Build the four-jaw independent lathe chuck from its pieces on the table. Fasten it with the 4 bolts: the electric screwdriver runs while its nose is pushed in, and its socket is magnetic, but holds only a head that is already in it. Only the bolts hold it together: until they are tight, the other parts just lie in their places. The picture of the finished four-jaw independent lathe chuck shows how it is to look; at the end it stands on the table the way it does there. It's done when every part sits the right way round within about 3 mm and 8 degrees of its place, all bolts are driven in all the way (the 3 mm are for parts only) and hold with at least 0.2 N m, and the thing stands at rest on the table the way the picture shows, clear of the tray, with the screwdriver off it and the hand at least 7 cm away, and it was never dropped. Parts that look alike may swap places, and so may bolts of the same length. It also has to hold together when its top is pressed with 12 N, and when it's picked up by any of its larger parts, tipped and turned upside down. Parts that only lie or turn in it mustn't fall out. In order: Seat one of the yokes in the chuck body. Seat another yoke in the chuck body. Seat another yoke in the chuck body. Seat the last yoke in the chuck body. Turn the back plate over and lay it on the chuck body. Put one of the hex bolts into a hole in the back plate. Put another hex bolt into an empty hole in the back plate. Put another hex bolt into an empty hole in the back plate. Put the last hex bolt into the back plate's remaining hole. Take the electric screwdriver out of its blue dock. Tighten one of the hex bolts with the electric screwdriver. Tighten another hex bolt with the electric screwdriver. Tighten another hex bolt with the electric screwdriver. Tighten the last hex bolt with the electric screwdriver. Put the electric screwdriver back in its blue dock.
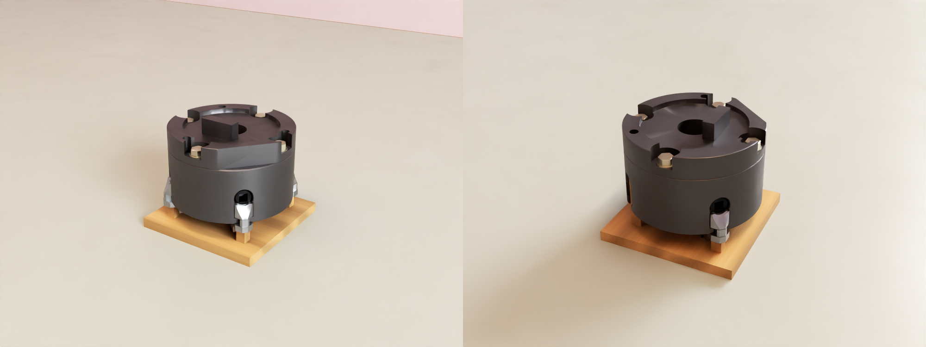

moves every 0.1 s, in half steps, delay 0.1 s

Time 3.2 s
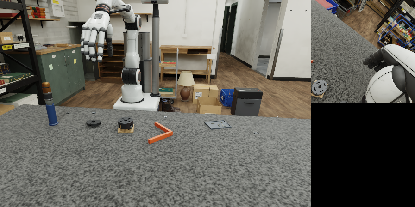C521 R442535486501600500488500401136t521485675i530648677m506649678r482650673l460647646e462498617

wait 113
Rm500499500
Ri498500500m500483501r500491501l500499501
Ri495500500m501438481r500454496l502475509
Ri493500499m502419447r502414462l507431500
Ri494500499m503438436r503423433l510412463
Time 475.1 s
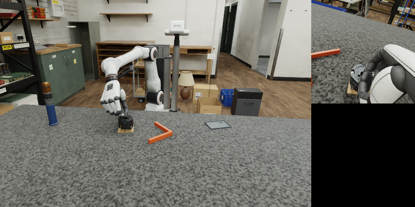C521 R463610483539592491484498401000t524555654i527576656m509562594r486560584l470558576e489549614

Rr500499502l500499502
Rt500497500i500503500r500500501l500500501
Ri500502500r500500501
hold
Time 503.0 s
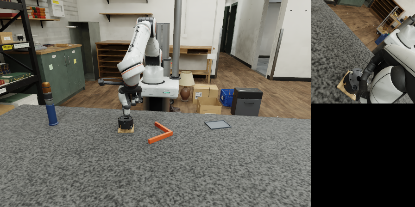C521 R466602471499600502480497598000t525558654i527575656m510562595r485560584l470558576e488505534

R501508502
R501510502
R500510500
R500508500
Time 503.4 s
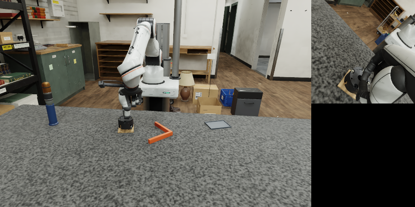C521 R466604471499600503480497598000t525558654i527575656m510562595r485560584l470558576e488506534

R501508502
R503508501
R502508499
R500510500
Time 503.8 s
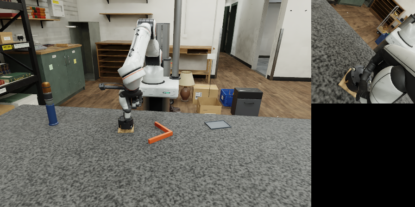C521 R466606470499600503480497598000t525558654i527575656m510562595r485560584l470558576e488507533

R498510501
R498508501
R499506503
R499504503
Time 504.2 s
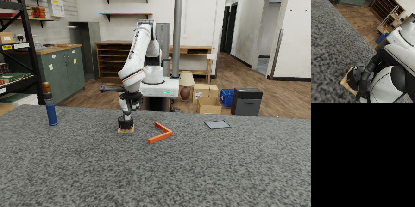C521 R466609470499600503480497598000t525558654i527575656m510562595r485560584l470558576e488508532

R501502502
R501504502
R498504501i500497499
R498504501
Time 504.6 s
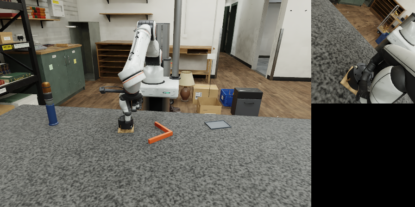C521 R466609470499600502480497598000t525558654i527575656m510562595r485560584l470558576e488508532

R499498503
hold
hold
hold
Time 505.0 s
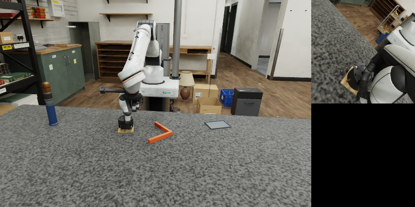C521 R466609470499600502480497598000t524558654i526575657m510562595r485560584l470558576e488508532

hold
hold
hold
hold
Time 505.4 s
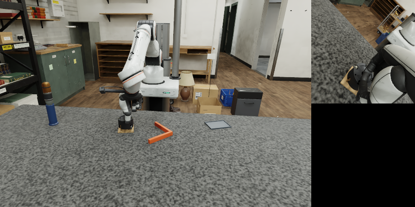C521 R466609470499600502480497598000t524558654i526575657m510562595r485560584l470558576e488508532

R500500500
R497500499
hold
R498498501
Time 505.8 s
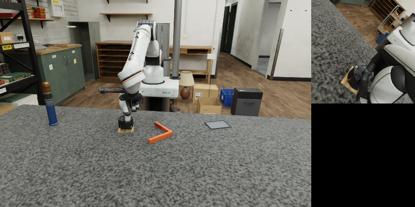C521 R466609470499600502480497598000t524558654i526575657m510562595r485560584l470558576e488509532

R500498500
hold
hold
hold
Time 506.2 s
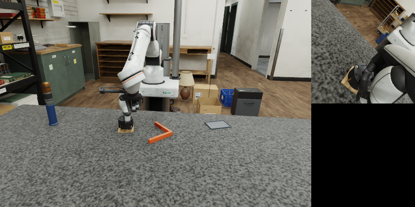C521 R466609470499600503480497598000t524558654i526575657m510562595r485560584l470558576e488509531

hold
hold
Rt500502499
Rt500501500i500499500
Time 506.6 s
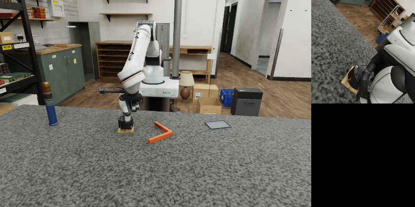C521 R466609470499600502480497598000t524558654i526575657m510562595r485560584l470558576e488509532

Rt500499500i500501500
hold
Rt500498500i500502500
Rt500497500i499504500m500500503r500498504l500498503
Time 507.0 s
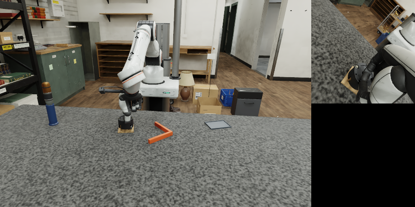C521 R466609470499600502480497598000t524557654i526576657m510562595r485560584l470558576e488509532

Rl500498505
Rm500500503r500498504l501498503
Rt500498500i500501500m499500503r500500502l501500502
Rt500497500i500502500m499500503r500500503l500500502
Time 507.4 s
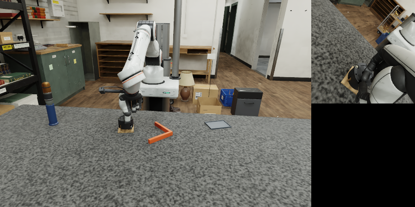C521 R466609470499600502480497598000t524554654i526580657m509562598r485557588l470556580e488509532

Rm500499505
Rm500500503r500500503l500500503
Rm500500503r500500503
Rm500501503l501500502
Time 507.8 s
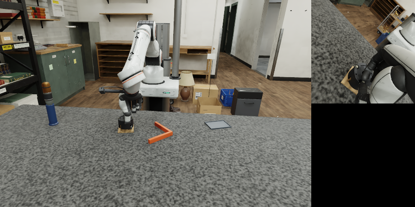C521 R466609470499600502480497598000t524552654i526582657m509561602r486557592l470556583e488509532

hold
R499496503l500500501
R499494503
R499490503
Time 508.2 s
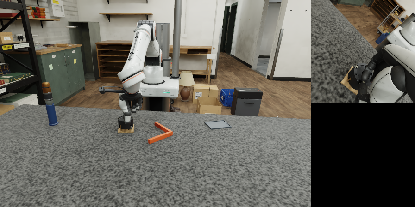C521 R466609470499600502480497598000t524551654i526582657m509562605r486557593l470556584e488509532

R501486502
R507482501499502498500
R513482502
R515484503
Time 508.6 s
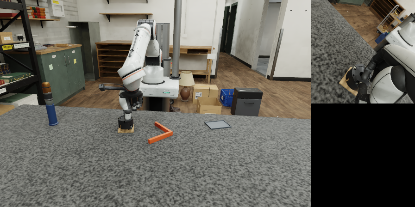C521 R467606470500600502481498598000t524551654i526582657m509562605r486557593l470556585e489507533

R516486505
R512488505
R509490504
R505494504
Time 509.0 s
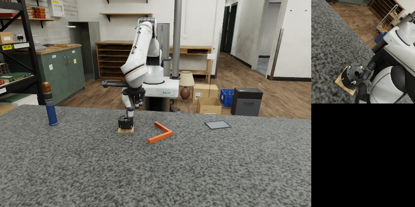C521 R470603470500600502481498598000t524551654i526582657m509562605r486557593l470556585e490506533

R502498504
hold
hold
hold
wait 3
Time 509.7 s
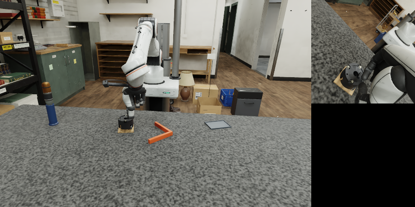C521 R470603470500600502481498598000t524551654i526582657m509562605r486557593l470556585e490505534

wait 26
R499496503
R501494502
R501490502
R499484503
R499484503
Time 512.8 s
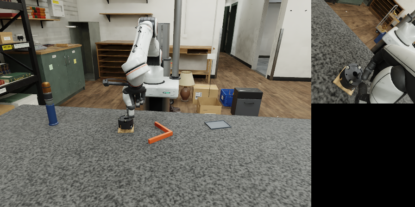C521 R470601471500600502481498598000t524551654i526582657m509562605r486557593l470556585e490504534

R498486501
R500492500
hold
hold
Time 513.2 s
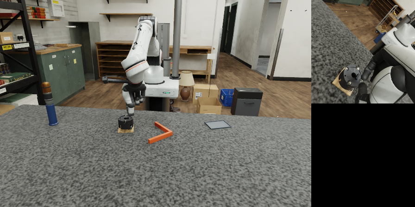C521 R471600470500600502481498598000t524551654i526582657m509562605r486557593l470556585e490504534

R499498503
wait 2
Rt500497504i499505506m499500504
Rt500483516i498522518m499499521
Rt500458523i501545522m497522554
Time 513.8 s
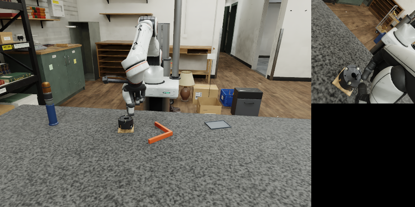C521 R470600470500600502481498598008t524546660i525590666m509561612r486557593l470556585e490504534

Rt497444517i504554513m497565566
Rt500455505i507541501m501584547
Rt498475498i508520497
Rt499488497i505507498m503530501
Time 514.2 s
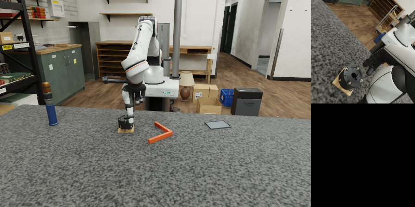C521 R470600470500600502481498598131t523490677i531643679m508640678r486557593l470556585e490504534

hold
hold
hold
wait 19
R495494503t500503501i500497501m500498500
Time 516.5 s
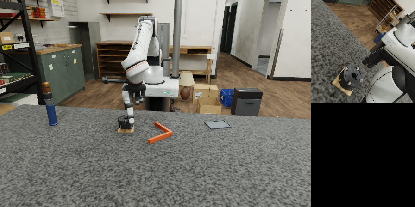C521 R471600470500600502481498598136t521484675i533649677m509649678r486557593l470556585e490504534

R482486505498498501500
R465476507497494499500t500509502i500496501m500496500
R450466508497490499500t500508501i500495500m500495500
R432456509497488499500t500511501i500491500m500491500
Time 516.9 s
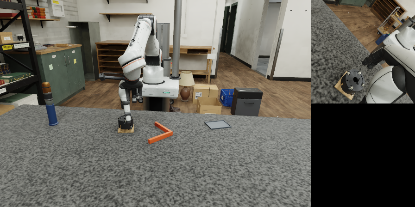C521 R464595471500600500477500597131t521492677i533643678m509645678r486557593l470556585e488501537

R419450514498484501500t500511500i501489500m500488500
R411444516496482502500t500511500i501489500m500488500
R408442515496482502500t500510500i500489500m500488500
R408440515498482501500t500511500i500489500m500488500
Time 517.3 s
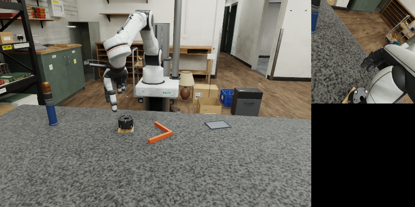C521 R445583473500600498464502593103t521505677i534629678m509630678r486557593l470556585e482495543

R409442517499482503500t500511500i500489500m500488500
R408442519500482504500t500500499i500499500m500499500
R406444523500480504500t500508500i500496500m500496500r500500498l500500498
R406446523499480503500t501518499i499491500m500491499r500500496l501500496
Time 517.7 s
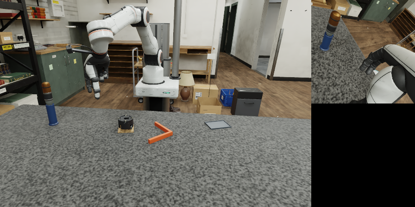C521 R424571477500600497451502587088t521512676i534622678m509622678r486557593l470556584e477491548

R405444521499482503500t501528498i499485499m500485498r500500496l501501496
R401444519500482504500t501522497i499486499m500486498r500500496l501501496
R404448519500480504500t499487501i501504500m500504501r500500503l500500503
R405454521500480504500r500500503l500498504
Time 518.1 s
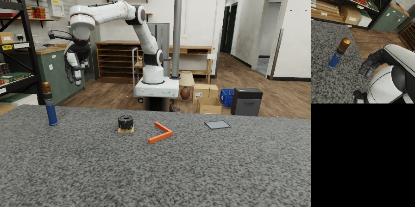C521 R403560481500600497439502579050t522536675i533607678m509608677r486557589l470556580e471489552

R400460521500480504500
R399468520500480504500r500500502l500500502
R398476521501480502500
R403484522500480500500
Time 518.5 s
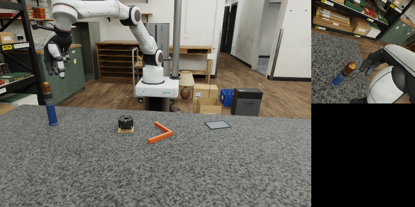C521 R381553485500600499427501569078t521517677i534616678m509616678r486557593l470555585e463491554

R411496520500482500500
R432502516501486502500
R454506511499490503500
R476504506
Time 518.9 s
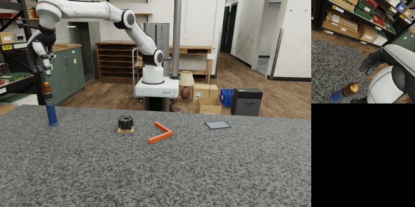C521 R365553488501600500420501560078t521517677i534616678m509616678r486557593l470555585e456495554

R493500504498498501500
hold
hold
hold
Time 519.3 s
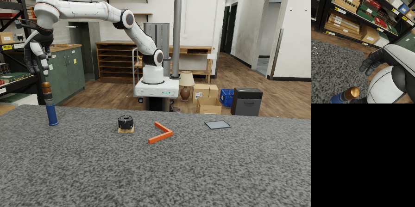C521 R364553488501600499420501559078t521516677i534616678m509616678r486557593l470555585e456495555

hold
hold
R503498501
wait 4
R504502503
R506510503
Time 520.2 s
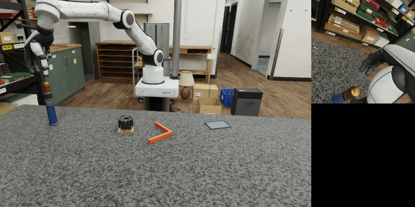C521 R364553488501600499420501559078t521516677i534616678m509616678r486557593l470555585e456495555

R508520507
R510530510t500501500i500499500m500499500
R509540509t500504500l500500499
R509552504t501507499i499497500m500497499r500500497l500501497
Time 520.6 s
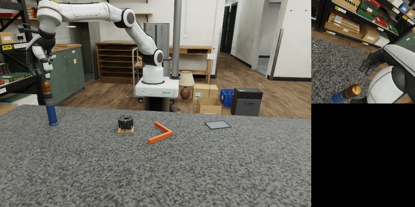C521 R365559489501600499420501559078t521517677i534616678m509616678r486557593l470555585e457492556

R509560504t501512499i499494500m500495499r500500496l501500496
R506562506t501516498i499491499m500491498r500500496l501501496
R506558506t501517498i500490499m500490499r500500496l501501496
R505552504t500513498i500491499m500491499r500501496l501501496
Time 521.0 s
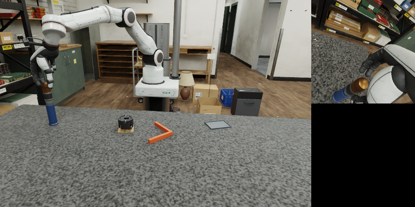C521 R366572490501600499420501559055t522532676i533608678m509609676r486557589l470556580e457493556

R504540503t500503500i500495500m500495500r500501496
R501530502t499489502i501502501m500501502r500501505l499500504
R500518500r500501506l499501505
R501510502
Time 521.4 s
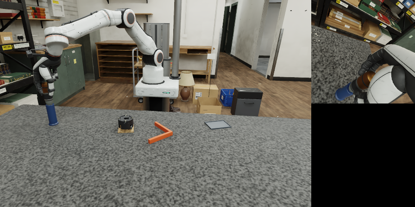C521 R367581490501600499420501559049t522533676i533603678m509604677r486558589l470557580e457494555

Rm500501500r500500503l500500502
Rl500499501
R503498501r500499501
Rr500499501l500499501
Rl501499501
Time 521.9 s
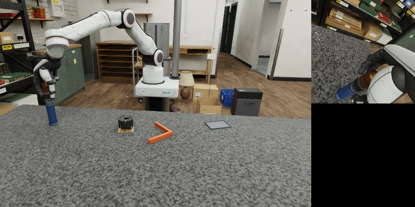C521 R367582490501600499420501559056t522528677i534605678m509605678r486557594l470556584e457494555

Rt500503500i500497500m500497500
Ri500498500m500499500
Rt500511498i499495499m500495499r500500497l500500498
Rt501519496i499491498m500491497r500500496l500500496
Rt501521495i499489498m500489497r500500496l501500496
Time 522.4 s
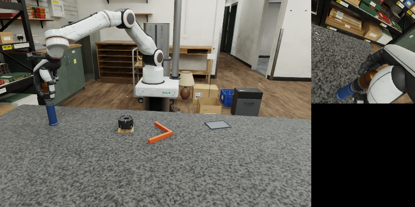C521 R367582490501600499420501559045t522535676i534601678m509602677r486557593l470556583e457494555

Rt501514497r500500496l501501496
Rt501510498i499493499m500493499r500500496l501501497
Rt501512498r500501496l500501497
R501498502t501513497i499493499m500493498r500501496l500501497
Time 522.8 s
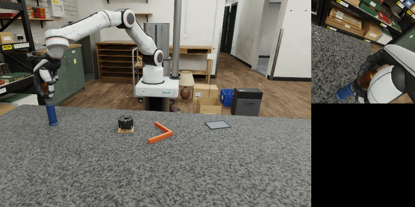C521 R367582490501600499420501559030t522544674i533595677m509596676r486557587l470557578e457494555

Rt501515496m500493498r500501496l500501497
Rt501518495i499489498m500489497r500501496l500501497
Rr500501496l500501497
Rm499488497
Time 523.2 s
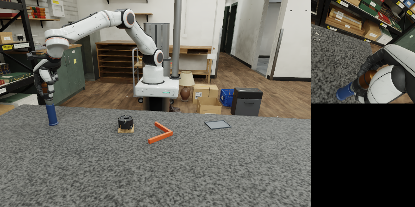C521 R367582490501600499420501559029t522544675i533594677m509595677r486559582l470558574e457494555

Rt501519495r499502498l500501498
Rt502520494
Rr499502499
hold
Rr500501499
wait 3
R502498504
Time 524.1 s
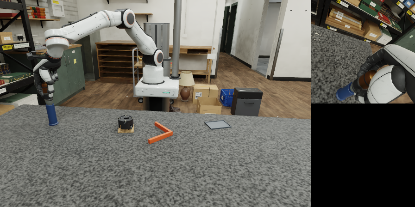C521 R367582490501600499420501559029t522544675i533594677m508594677r486561579l469559572e457494555

R502494504
R499486503
R499474503t501520494
R499460503t501521494i499488497m500488496
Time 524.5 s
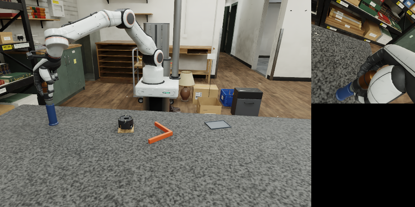C521 R366580490501600499420501560029t523544675i533594677m508594677r486561579l469559572e457494555

R501450502
R501444502
R504442503501500502500t501522493
R503438501i498489497
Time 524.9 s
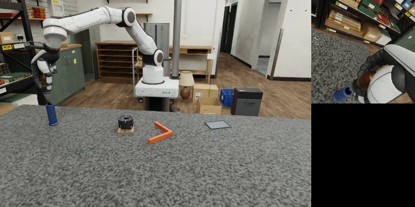C521 R366569490500600499420501560029t523544675i534593678m509594677r486561579l469559572e458492557

R504436498
R503436501
R504440503
R504446503
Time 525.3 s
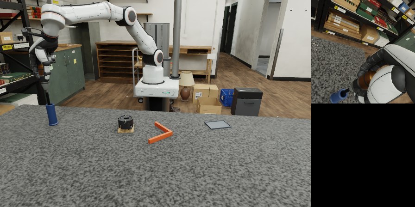C521 R366556490500600499420500559029t523544675i533593678m509594677r486561579l469559572e459491557

R504458500
R502470499
R502482499
R501490502
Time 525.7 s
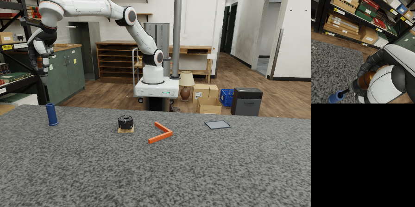C521 R367550490500600499420500560029t523544675i533593678m509594677r486561579l469559572e459491557

hold
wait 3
Ri499490497
Rt500522493
hold
